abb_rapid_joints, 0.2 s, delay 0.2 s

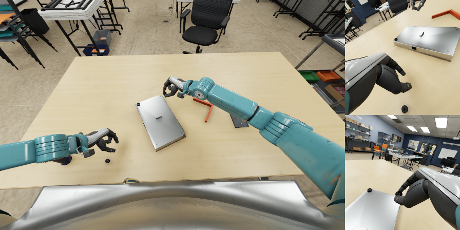R joints 53 24 -64 86 43 -31 45, 563 25 903, 5 58 -82, 91 31 27, 6, tips 16 31 124, 16 60 125, 6 44 68. L joints 58 82 -99 134 23 -37 84, 310 255 838, -17 -30 -94, -99 7 16, 14, tips 15 -26 125, 16 -67 125, 6 -43 74. Torso joints 327. Base. Head -1 58. Camera 131 -1 1368, 53 -1 -85, -2 -100 0
T_ROB_R: MoveAbsJ [53.0,23.5,-64.0,85.5,42.8,-30.9,44.6], vmax, fine, tool0;
T_ROB_R: g_MoveTo 6.0;
T_ROB_R: Set_thumb [16.1,31.1,124.1];
T_ROB_R: Set_index [15.8,60.1,125.3];
T_ROB_R: Set_middle [6.4,44.0,67.5];
T_ROB_L: MoveAbsJ [57.6,82.2,-98.5,133.9,22.8,-36.8,84.1], vmax, fine, tool0;
T_ROB_L: g_MoveTo 14.5;
T_ROB_L: Set_thumb [15.1,-25.8,124.5];
T_ROB_L: Set_index [15.6,-67.3,125.5];
T_ROB_L: Set_middle [6.5,-43.2,74.1];
Set_torso [326.8];
Set_base [0.0,0.0,0.0];
Set_head [-1.2,57.7];

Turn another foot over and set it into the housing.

T_ROB_R: MoveAbsJ [63.8,11.3,-69.0,68.1,45.2,-44.9,40.2], vmax, fine, tool0;
T_ROB_R: g_MoveTo 0.0;
T_ROB_R: Set_thumb [16.2,35.8,122.9];
T_ROB_R: Set_index [16.3,56.0,124.1];
T_ROB_R: Set_middle [6.3,43.9,67.3];
T_ROB_L: MoveAbsJ [47.2,87.5,-102.6,137.8,-10.6,-42.6,93.4], vmax, fine, tool0;
T_ROB_L: g_MoveTo 14.9;
T_ROB_L: Set_thumb [15.2,-26.4,124.6];
T_ROB_L: Set_index [15.5,-66.7,125.4];
T_ROB_L: Set_middle [6.4,-43.7,73.8];
Set_base [0.0,-0.2,0.0];
